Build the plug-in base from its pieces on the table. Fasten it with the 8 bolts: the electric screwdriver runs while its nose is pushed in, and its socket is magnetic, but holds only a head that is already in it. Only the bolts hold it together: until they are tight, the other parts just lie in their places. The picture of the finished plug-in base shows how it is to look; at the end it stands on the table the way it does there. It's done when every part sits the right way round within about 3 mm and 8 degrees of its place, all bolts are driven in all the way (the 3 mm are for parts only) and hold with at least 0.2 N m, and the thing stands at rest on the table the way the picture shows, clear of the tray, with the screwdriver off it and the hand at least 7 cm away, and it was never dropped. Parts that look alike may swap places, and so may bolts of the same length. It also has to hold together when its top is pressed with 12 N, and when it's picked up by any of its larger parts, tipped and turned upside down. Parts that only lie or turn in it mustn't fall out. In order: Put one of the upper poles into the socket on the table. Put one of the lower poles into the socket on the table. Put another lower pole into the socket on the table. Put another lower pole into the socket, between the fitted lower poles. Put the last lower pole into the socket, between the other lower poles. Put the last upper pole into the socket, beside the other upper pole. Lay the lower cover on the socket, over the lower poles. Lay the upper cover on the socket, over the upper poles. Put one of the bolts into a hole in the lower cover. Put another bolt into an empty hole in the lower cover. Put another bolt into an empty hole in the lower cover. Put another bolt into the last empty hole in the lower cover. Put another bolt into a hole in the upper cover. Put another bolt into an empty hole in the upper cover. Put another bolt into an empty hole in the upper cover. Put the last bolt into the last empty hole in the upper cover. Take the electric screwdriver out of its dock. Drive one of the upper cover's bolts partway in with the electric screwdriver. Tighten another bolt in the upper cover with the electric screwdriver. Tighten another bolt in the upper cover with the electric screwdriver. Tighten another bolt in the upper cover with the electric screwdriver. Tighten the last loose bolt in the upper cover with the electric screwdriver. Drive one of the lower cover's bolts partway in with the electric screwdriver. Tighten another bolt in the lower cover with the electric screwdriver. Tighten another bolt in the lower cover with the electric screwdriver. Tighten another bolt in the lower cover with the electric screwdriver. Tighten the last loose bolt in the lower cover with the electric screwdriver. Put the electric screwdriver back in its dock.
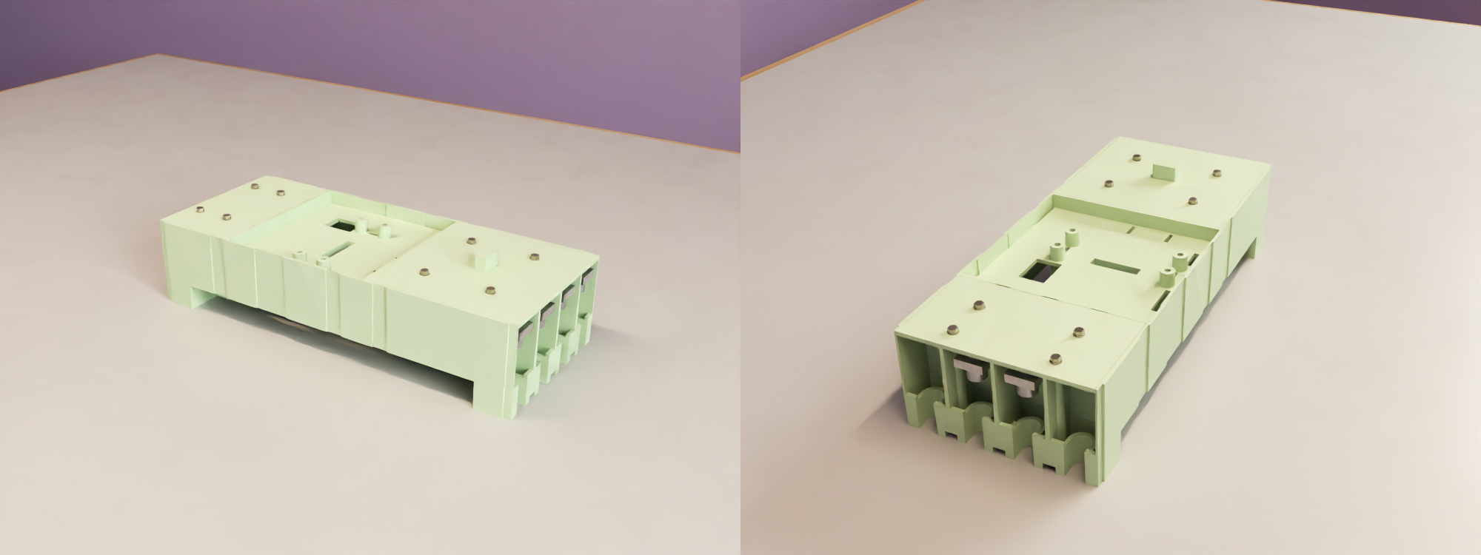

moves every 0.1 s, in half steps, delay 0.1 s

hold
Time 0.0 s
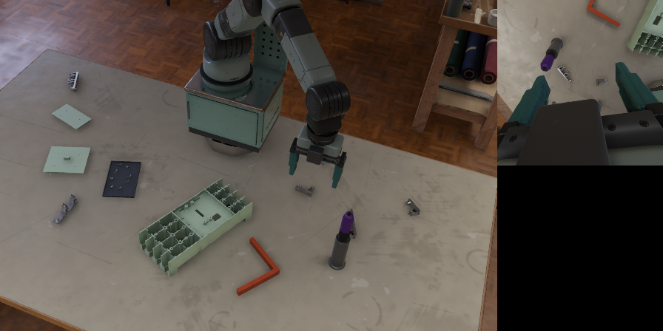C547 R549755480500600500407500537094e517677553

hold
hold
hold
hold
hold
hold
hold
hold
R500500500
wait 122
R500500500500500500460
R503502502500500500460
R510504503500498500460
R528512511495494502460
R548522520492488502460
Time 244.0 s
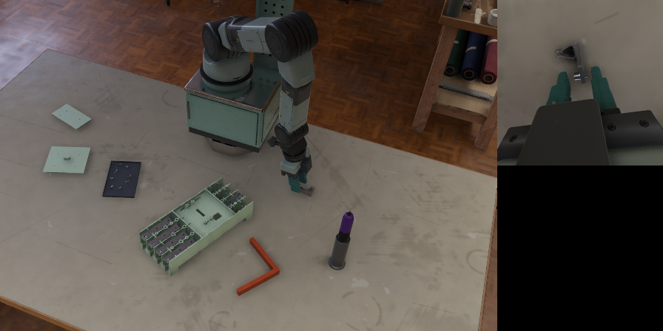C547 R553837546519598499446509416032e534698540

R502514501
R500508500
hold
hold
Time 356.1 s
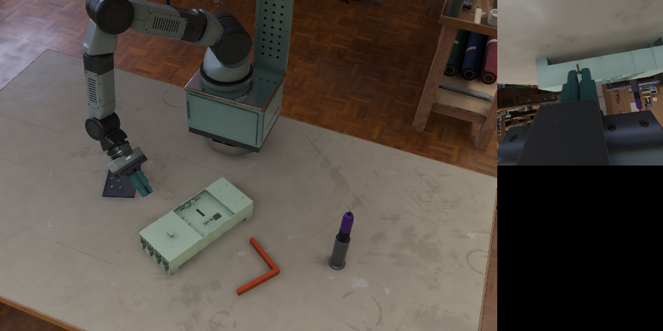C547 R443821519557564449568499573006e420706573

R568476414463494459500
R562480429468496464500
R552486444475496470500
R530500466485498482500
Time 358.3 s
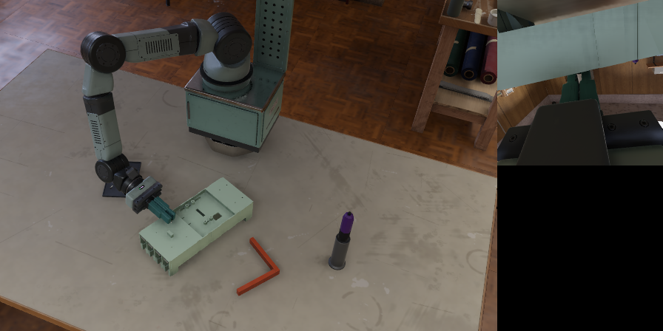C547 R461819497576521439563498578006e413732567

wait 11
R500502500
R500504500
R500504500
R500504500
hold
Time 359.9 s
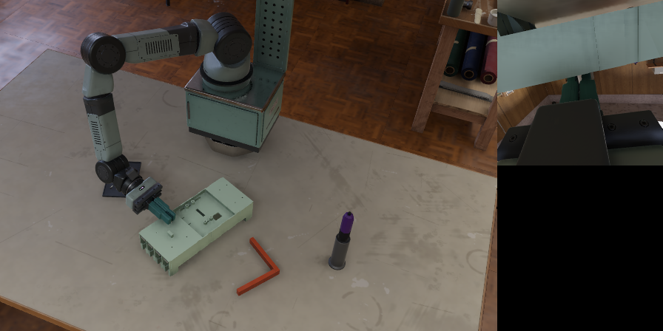C547 R461819497576521439563498578006e413733567

hold
R498500499500502500514
hold
R500500500500500500500
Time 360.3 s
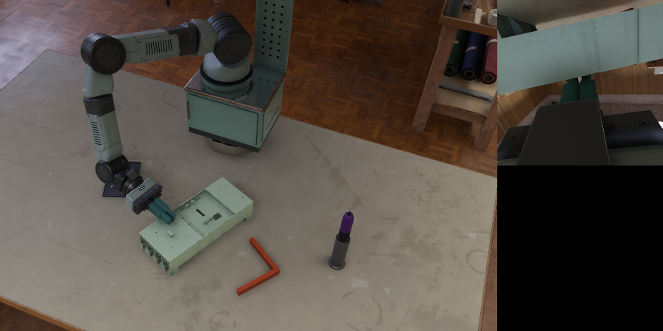C547 R460820496576521439563498578006e413733567

hold
hold
hold
hold
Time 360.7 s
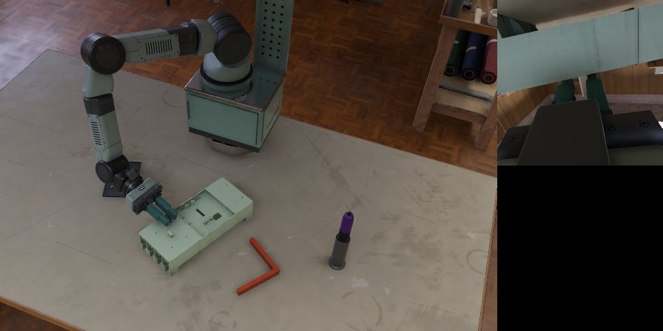C547 R460820496576521439563498578020e413733567

hold
hold
hold
hold
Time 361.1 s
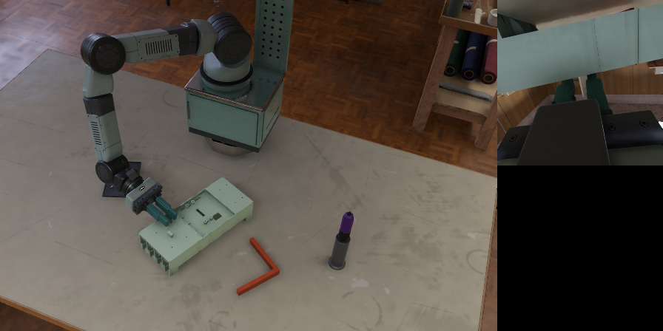C547 R460820496576521439563498578020e413733567

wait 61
R497498501
R496494503
R492486510501500503500
R488480518501498507505
R473486540505494519500
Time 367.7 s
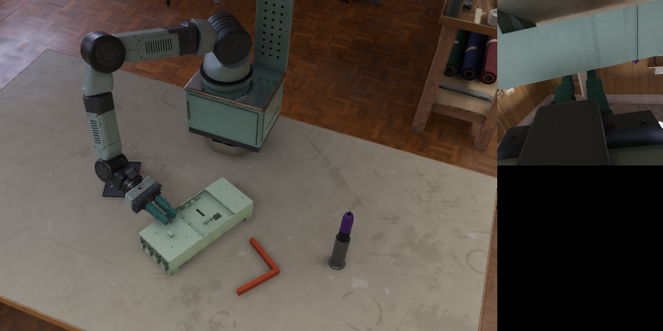C547 R460818497576522439563498578020e413732568

R458498563509490533500
R449512579511486545500
R443524590515482552497
R445530591516476553500
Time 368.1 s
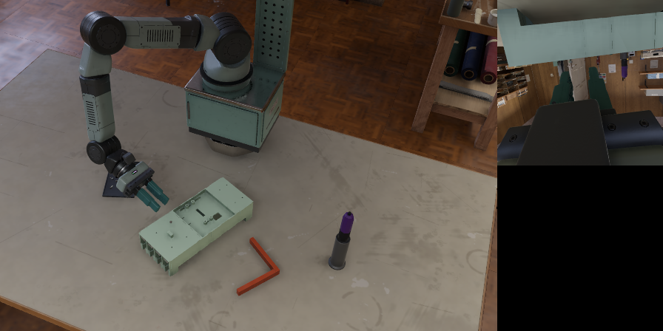C547 R452818509573541445558507581025e415718572

R447528592519474552500
R444528592519472552500
R442528591521470548500
R442530596524466548500
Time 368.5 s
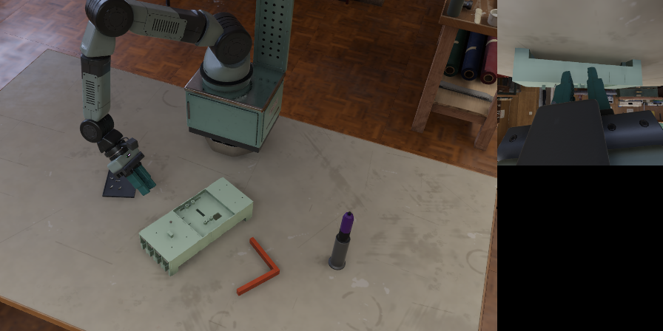C547 R440823528560571463538515591022e421704572

R444530597526466544500
R446530589526468540500
R451530576523470533500
R468532553517478523500
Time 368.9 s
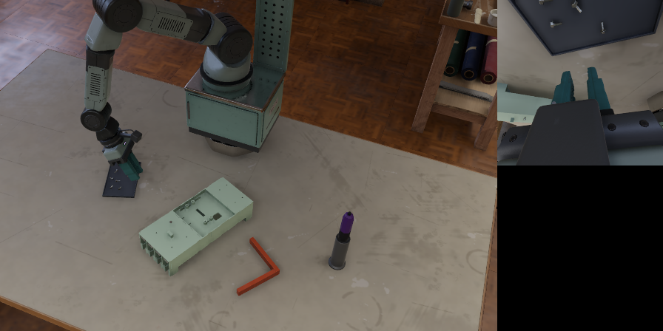C547 R428829547540591488512507599022e428698567

R484530532511488513500
R498522512
R503512504
hold
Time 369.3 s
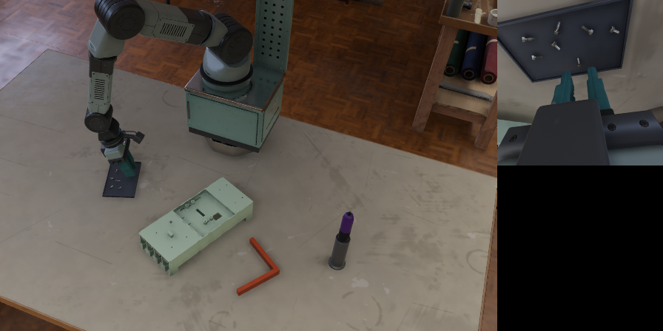C547 R424835555530595499502500600022e429701563

hold
hold
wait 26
R500500500500498500490
R499502502
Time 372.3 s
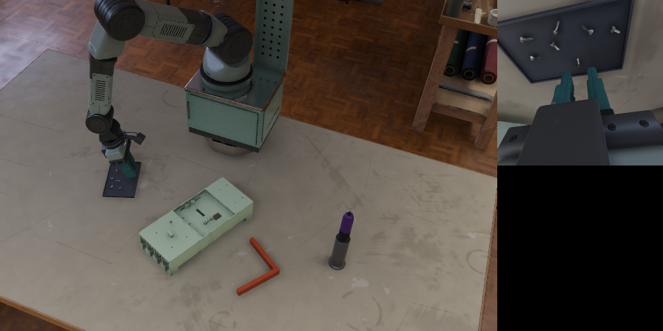C547 R424835555530595500502500600022e429701563

hold
R499504502
R500508500
R502512501
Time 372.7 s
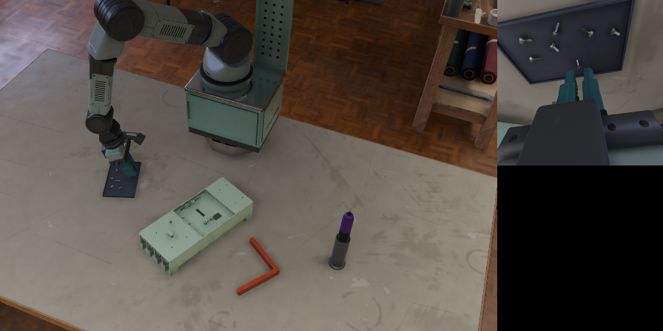C547 R424836555530595500501500600012e428701563

R503512502
R503512499
R503510499
R500506500
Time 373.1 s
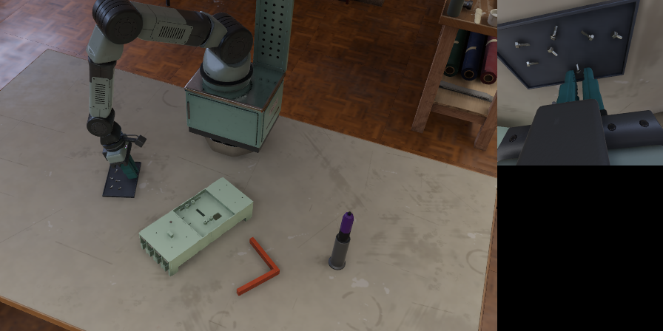C547 R424839555530595500501500600012e427703562

hold
hold
R500500500500500500488
hold
hold
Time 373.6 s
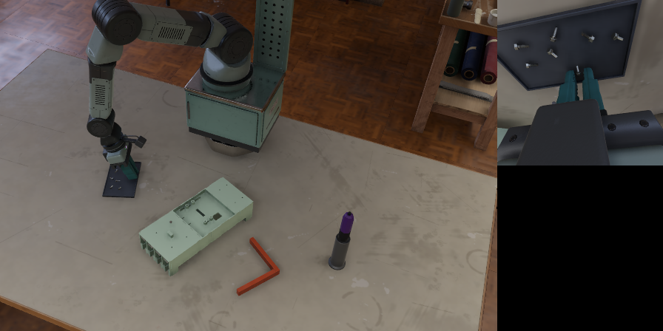C547 R424839556530595500501500600012e427704562

hold
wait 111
R502498501
R504488497
R501476494499502497500
